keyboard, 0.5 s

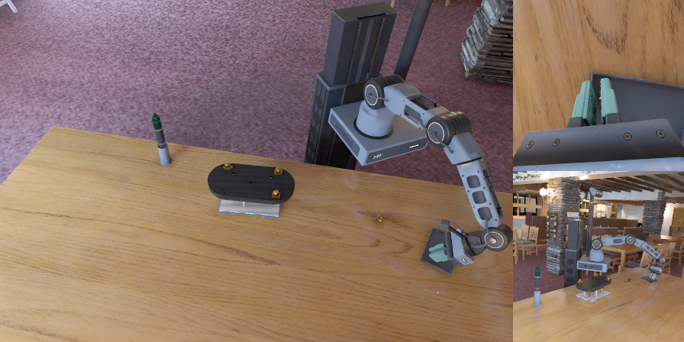R 588 1049 615, -59 79 15, 25 0 97, 11. Base. Camera 1088, 1 73 68, 100 -1 0

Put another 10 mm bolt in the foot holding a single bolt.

> d1 f5 q1
